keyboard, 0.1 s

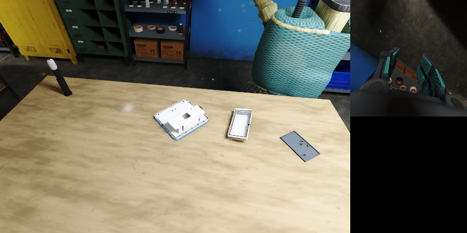R 33 451 1884, -2 100 0, -96 -2 -28, 56. Base. Camera 750, 0 73 68, 100 1 0

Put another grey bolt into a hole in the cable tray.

B -3 0 0.0
